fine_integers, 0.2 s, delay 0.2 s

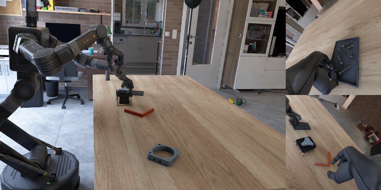R 490 -284 272, 0 0 -100, 94 34 0, 11, tips 15 29 125, 15 66 125, 6 43 74, -10 40 66, -22 39 59. L 630 158 0, -1 0 -100, -92 -39 1, 2, tips 17 -34 106, 18 -60 108, 6 -43 74, -10 -40 66, -21 -39 60. Base. Camera 368 -1547 536, 21 93 -31, 98 -20 5
48992,-28405,27232,-18004,-25738,-39,1090,1524,2863,12469,1540,6576,12547,644,4330,7430,-1040,4048,6614,-2156,3901,5950,62951,15838,8,26130,-17313,-61,225,1723,-3421,10607,1815,-5974,10751,631,-4317,7406,-985,-4010,6604,-2126,-3892,5960,0,0,0

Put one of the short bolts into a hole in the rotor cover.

49002,-28416,27226,-18006,-25738,-48,1112,1525,2858,12470,1532,6553,12541,640,4339,7450,-1047,4023,6592,-2100,3893,5937,62916,15860,-240,26127,-17304,-68,0,1781,-3900,10471,1890,-5502,10599,637,-4316,6921,-984,-4014,6128,-2021,-3948,5488,7,-13,4
